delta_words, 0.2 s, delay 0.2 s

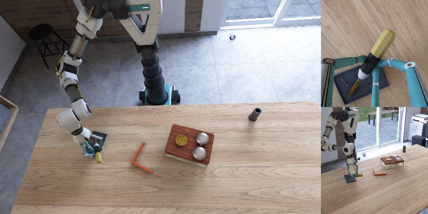R -453 1000 303, 10 97 -22, -90 -1 -43, 17, tips 0 -27 199, 5 7 196, -6 7 196. Base. Camera 1808, -8 86 50, 100 9 0

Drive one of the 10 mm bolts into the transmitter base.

R right 6 up 1 away 11 ccw 6 open 2t500540484i493475492m507476492
